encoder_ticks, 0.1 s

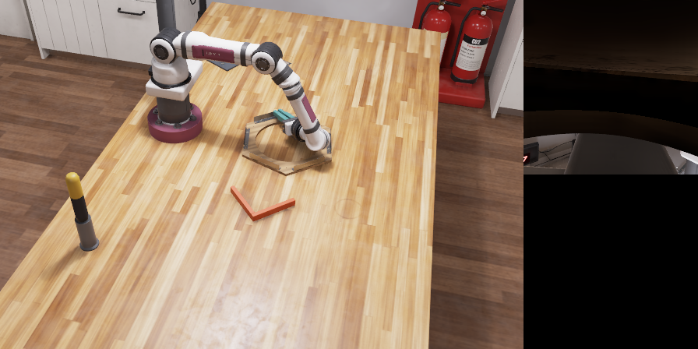R joints 7 79 72 0 121 -22, 306 126 28, -63 73 -24, -76 -65 0, 6. Camera 603 -1361 1107, -17 73 -66, 97 25 2
2123,2950,2862,2051,3430,1797,6

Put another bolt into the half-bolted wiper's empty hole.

2124,2954,2856,2049,3431,1797,0
